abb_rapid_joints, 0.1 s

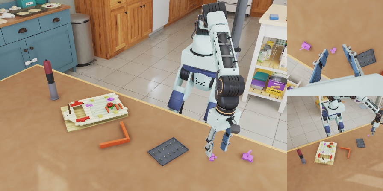R joints -21 61 14 58 -14 62 -23, 611 296 89, -1 0 -100, 84 -54 -1, 60. Torso joints 346. Base. Camera 1342 433 773, -71 -45 -54, -54 84 0
MoveAbsJ [-20.6,61.4,13.5,57.9,-13.5,62.4,-23.5], vmax, fine, tool0;
g_MoveTo 59.5;
Set_torso [345.5];
Set_base [0.0,0.0,0.0];

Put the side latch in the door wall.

MoveAbsJ [-20.7,61.1,13.2,58.7,-13.2,61.8,-22.1], vmax, fine, tool0;
Set_base [0.0,-0.1,0.0];
